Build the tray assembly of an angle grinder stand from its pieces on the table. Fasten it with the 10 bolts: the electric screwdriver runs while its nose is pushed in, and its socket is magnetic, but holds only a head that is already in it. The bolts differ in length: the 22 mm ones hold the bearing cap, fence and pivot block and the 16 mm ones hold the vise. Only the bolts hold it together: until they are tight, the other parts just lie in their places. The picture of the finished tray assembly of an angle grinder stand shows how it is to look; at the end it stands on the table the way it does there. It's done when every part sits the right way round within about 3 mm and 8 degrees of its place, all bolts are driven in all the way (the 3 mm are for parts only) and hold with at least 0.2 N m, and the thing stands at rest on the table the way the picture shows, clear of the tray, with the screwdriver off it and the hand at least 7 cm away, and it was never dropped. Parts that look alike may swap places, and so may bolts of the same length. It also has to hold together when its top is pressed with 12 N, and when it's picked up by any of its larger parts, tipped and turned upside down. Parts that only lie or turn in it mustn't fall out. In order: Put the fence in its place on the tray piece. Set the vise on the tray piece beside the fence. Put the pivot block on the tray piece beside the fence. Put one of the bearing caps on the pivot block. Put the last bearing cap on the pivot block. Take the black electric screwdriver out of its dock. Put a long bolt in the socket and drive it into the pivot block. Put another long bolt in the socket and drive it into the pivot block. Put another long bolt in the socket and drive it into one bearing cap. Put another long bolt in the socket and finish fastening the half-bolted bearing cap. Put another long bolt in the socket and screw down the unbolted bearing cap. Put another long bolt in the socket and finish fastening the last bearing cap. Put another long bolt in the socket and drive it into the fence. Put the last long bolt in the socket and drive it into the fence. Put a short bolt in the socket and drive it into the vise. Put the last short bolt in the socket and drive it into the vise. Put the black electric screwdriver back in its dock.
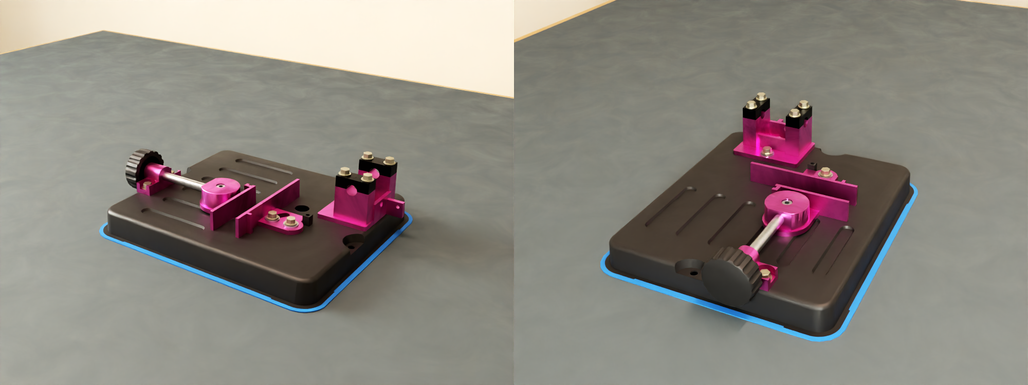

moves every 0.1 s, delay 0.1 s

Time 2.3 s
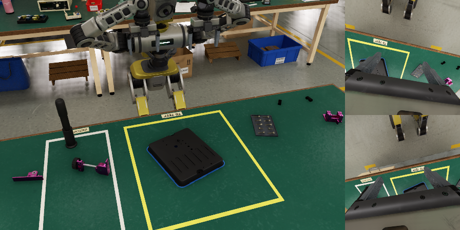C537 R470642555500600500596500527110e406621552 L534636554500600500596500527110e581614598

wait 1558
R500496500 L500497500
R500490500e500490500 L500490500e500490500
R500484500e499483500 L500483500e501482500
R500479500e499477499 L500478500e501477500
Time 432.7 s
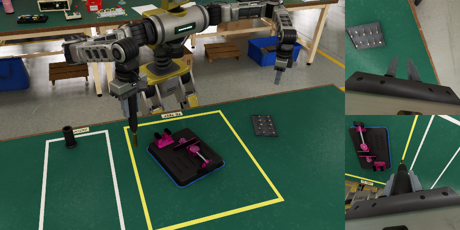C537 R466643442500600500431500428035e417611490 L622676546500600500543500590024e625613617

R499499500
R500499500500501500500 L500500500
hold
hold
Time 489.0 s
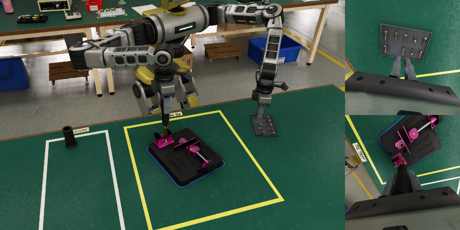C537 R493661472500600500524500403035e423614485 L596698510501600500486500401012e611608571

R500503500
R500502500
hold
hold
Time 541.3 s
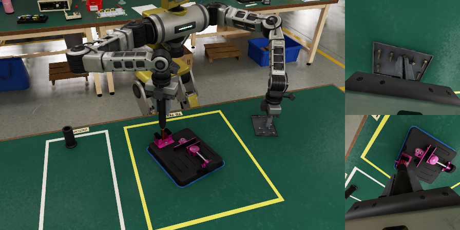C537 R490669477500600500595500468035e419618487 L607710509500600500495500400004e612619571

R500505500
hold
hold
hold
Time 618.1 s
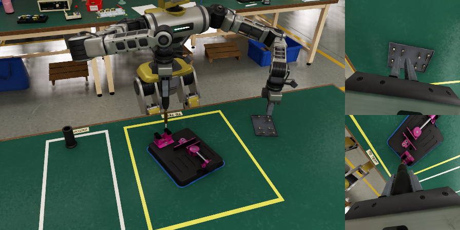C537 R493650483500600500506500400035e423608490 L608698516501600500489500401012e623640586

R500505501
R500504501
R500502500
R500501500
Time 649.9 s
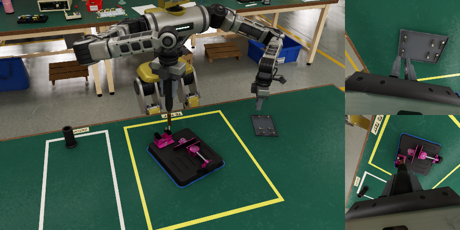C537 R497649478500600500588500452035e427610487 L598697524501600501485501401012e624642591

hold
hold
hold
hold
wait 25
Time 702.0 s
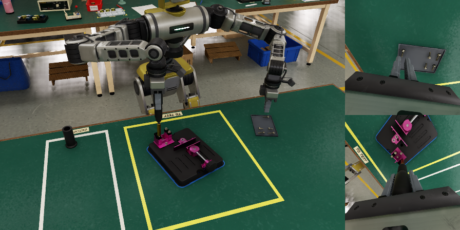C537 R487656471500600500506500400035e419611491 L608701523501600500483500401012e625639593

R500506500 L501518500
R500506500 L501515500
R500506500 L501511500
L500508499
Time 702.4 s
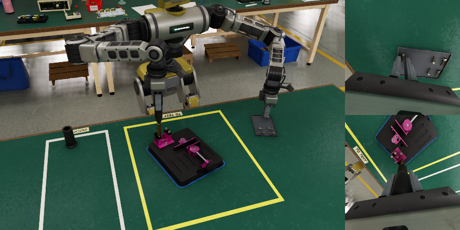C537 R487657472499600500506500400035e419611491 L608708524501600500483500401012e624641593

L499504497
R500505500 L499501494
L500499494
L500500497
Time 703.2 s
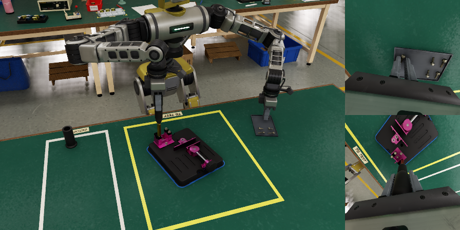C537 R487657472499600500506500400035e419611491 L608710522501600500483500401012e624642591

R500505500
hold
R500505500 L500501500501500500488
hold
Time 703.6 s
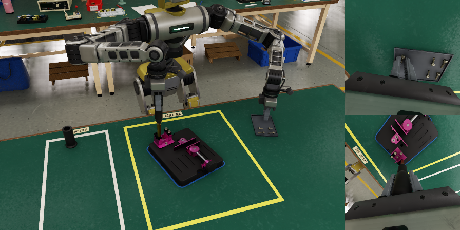C537 R487657472499600500506500400035e419611491 L608710522501600500483500401010e624642591

R500505500
hold
hold
hold
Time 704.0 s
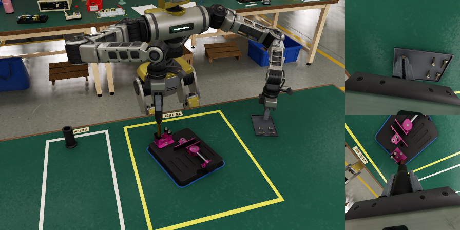C537 R487658472499600500506500400035e419611491 L608710522501600501483501401004e624642590

hold
hold
hold
R500505500
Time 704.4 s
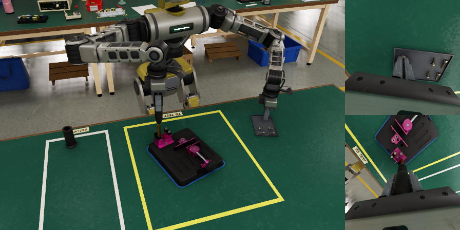C537 R487658472499600500506500400035e419611491 L608710522501600501483501401004e624642590

hold
hold
R500505500
hold
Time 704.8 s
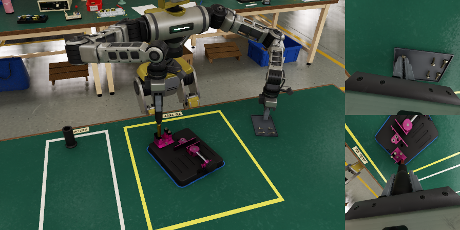C537 R487658472499600500506500400035e419611491 L608710522501600501483501401004e624642590

R500505500
hold
R500505500
hold
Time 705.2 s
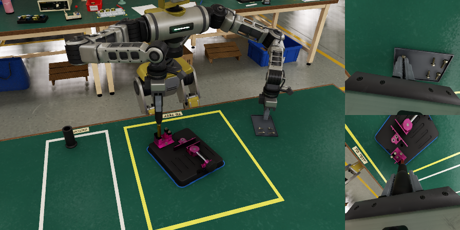C537 R487658472499600500506500400035e419612491 L608710522501600501483501401004e624642591

R500505500
hold
R500505500
hold
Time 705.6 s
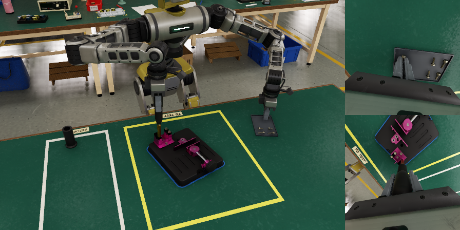C537 R487658472499600500506500400035e419612491 L608710522501600501483501401004e624642591

hold
hold
hold
hold
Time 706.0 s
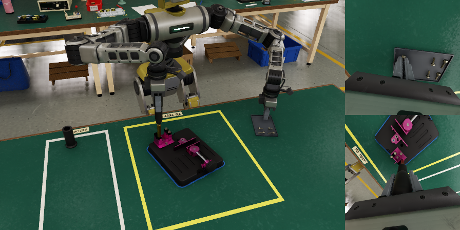C537 R487658472499600500506500400035e419612491 L608710522501600501483501401004e624642591

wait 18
R500504500 L499498500
R500502500 L499493501
R500499500 L497487499497502500500
R500495500 L493483495494505500500
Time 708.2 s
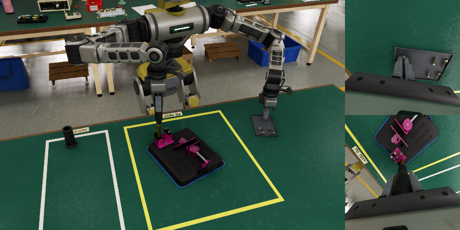C537 R487658472499600500506500400035e419611491 L608708522501600501483501401004e624641592

R500490500 L487483491491510499500
R500482500 L480487489487514499500
R500477501 L475491487484517498500
R500478501 L471493484481519497500
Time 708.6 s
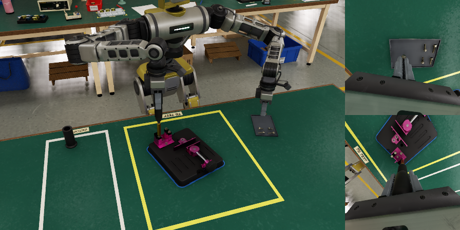C537 R487653472500600500506500400035e419609491 L601702518501599484467486407004e625640595

R501482499 L469494483480519496500
R501487500 L469495484480519495500
R505493502 L468494484480519493500
R511497504 L467493484480518491500
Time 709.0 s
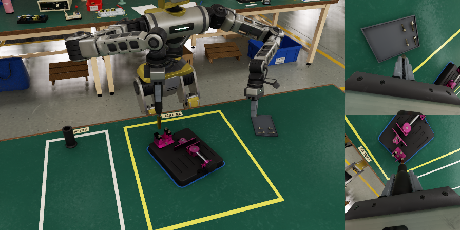C537 R488646472499600500506500400035e421607491 L588699511499590456440464428004e624643597

R521497508 L468493485479517490500
R531496512e525491491 L469493485479517489500
R539494516 L469492484479516488500
R545494517 L469491482479514486500
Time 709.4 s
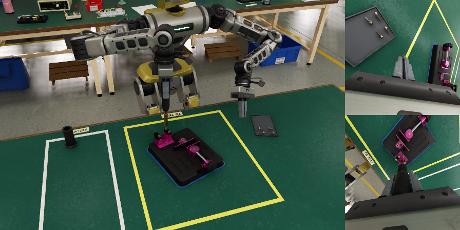C537 R498645475499600500506500400035e431604487 L574696505497573432419458459004e622649596

R548493518 L469492483479513485500
R548493520 L469492485479512484500
R548493521 L469492486479510484500
R548493521e546489502 L469491486479509483500
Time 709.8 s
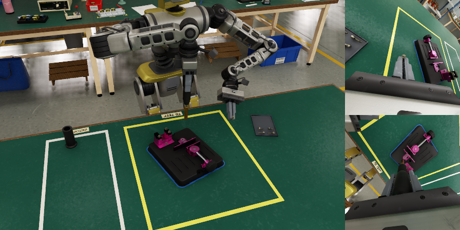C537 R519642483499600500506500400035e451601484 L560693498496549413406469487004e615660592

R546494519 L471491487480508483500
R542496517 L473491490481506483500e482518489
R534500513 L477492492484504486500
R524505509 L483494494488503490500
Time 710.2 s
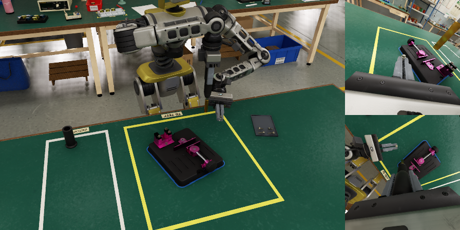C537 R538641491499600500506500400035e469598486 L547689493495523403400492503004e608668588

R514508506 L490497497493502494500
R507509502 L496498499497501497500
R502506500
R500502500
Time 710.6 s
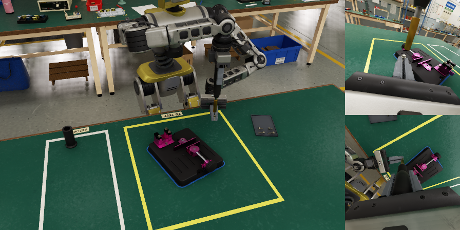C537 R544644493499600500506500400035e473599487 L544688492494515401400501506004e606670587

L500500500
hold
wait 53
R500500500
R500502500
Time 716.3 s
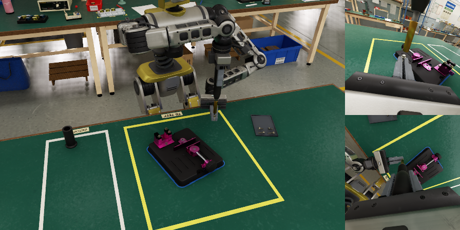C537 R544645493500600500506500400035e473599486 L544688492494515401400501506004e606670587

R500505500
R500506499
R500506499 L500499500
R500504500
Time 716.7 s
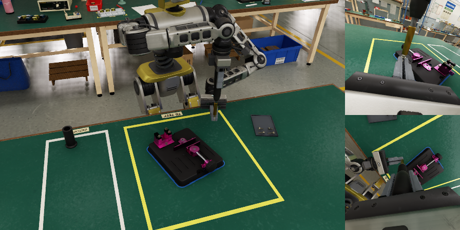C537 R544647493499600500506500400035e473601486 L544688492494515401400500506004e606670587

R501502500
R501501500
R500502500500491500500
R500502500500475500500
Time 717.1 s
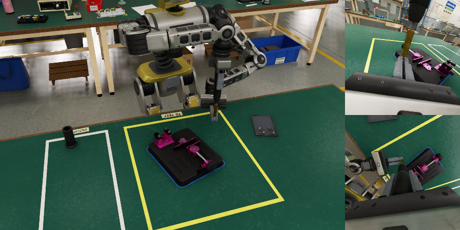C537 R544649493499600500511500401035e473601486 L544688492494515401400501506004e606670587

R500500500500464500500
R500499500500461500500
R500500500500461499500
R499500499500461499500
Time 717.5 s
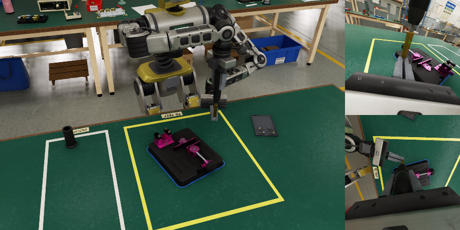C537 R544649493500600500562500422035e473603485 L544688492494515401400500506004e606670587

R500500500500460500500
R500500500500460500500
R501501500500475500500
R500501500500500500500
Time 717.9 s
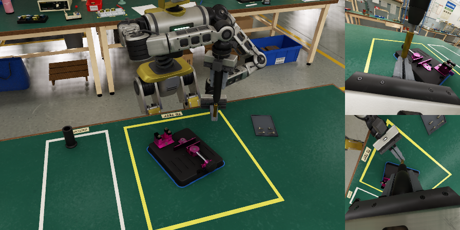C537 R544649492500600500593500462035e473605485 L544688492494515401400500506004e606670587

R500501500500512500500
R500500500500509500500
hold
hold
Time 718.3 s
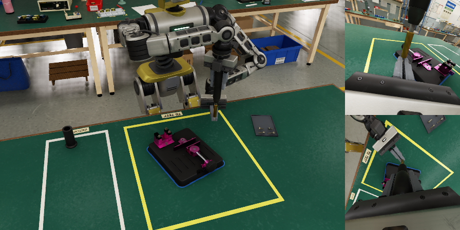C537 R544649492500600500588500452035e473605485 L544688492494515401400500506004e606670587

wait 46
L500500500499500500514
L500500500499500500508
L500500500500500500500
L500501501
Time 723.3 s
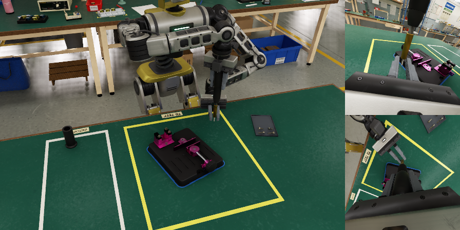C537 R544650492500600500588500452035e473605485 L544687491494514401400501506013e606670587

L500501502
R500495500 L500500505
R498491500 L502500509502500502500
R493488498499500499500 L506501512505499505500
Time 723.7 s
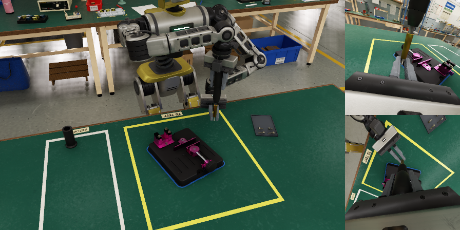C537 R544649492500600500588500452035e473604485 L544687493494515401400500506012e606669588

R485489496 L511502510508497508500
R475490493 L517504506513496513500
R466492490 L521505503516494517500
R458495487e459498496 L524505500519492519500
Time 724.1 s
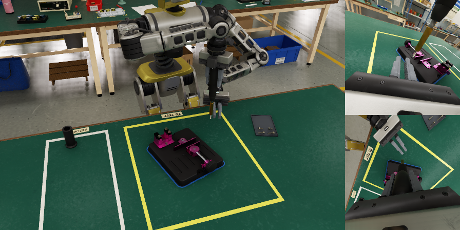C537 R536644490501600499588499452035e463604484 L550689496495529405401484500012e611665591

R453498485 L525506498520491520500
R451498485 L525506497521489520500
R449498486 L525507498521487519500
R448498486 L525507499521486518500
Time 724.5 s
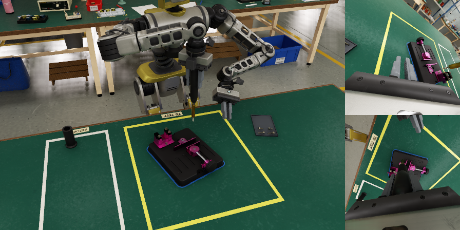C537 R515644484501600499588499452035e442605484 L560691495496555417411460477012e617657589

R448498486 L525507500521485517500
R451499486 L526506500521483515500
R457502488 L526505501521482514500
R466506491 L525505501520481513500
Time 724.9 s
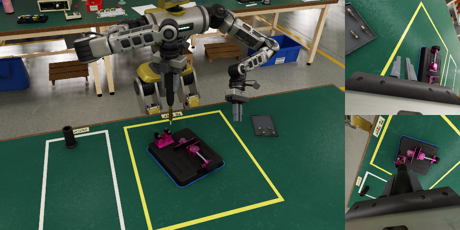C537 R493644479501600500588499452035e422609490 L572694495498577437432453444012e619651585

R476508494 L526506500520480512500
R486509497e487502507 L526506500521479510500
R494507498 L525505500520479508500
R498503499 L525504501520478507500
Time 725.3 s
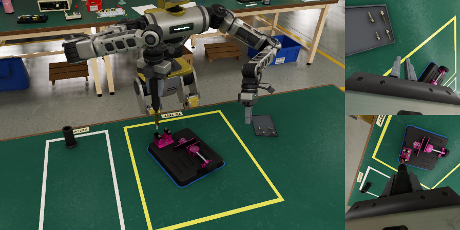C537 R484648476500600500588499452035e416611493 L583696495499593463461466415012e617648578

L525504501520477505500
L523503500518479503500
L520502500516481502500
L516501500512485501500
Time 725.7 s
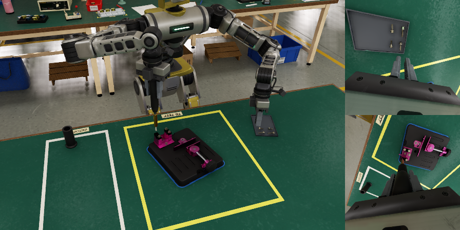C537 R484648476500600500588500452035e416611493 L593698495500600490493490401012e613646568

L510500500508490500500
L505500500
L502500500501499499500
hold
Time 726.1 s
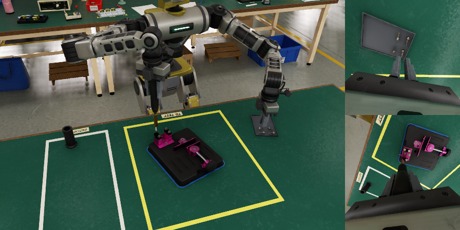C537 R484648476500600500588499452035e416611493 L597698495500600501506501400012e612645565

hold
hold
hold
hold
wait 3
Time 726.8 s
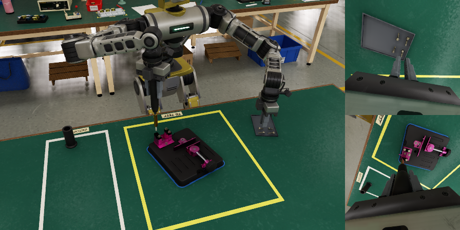C537 R484648476500600500588499452035e416611493 L597698495501600501506501400012e612645565

hold
hold
hold
hold
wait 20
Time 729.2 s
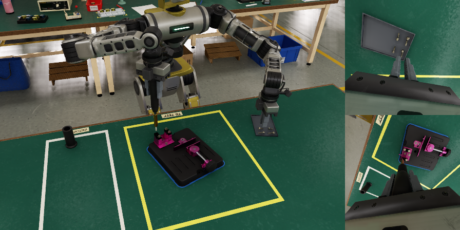C537 R484648476500600500588499452035e416611493 L597698495501600501506501400012e612645565

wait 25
R500500501
R500501501
R500503500
R500504500
R500506501
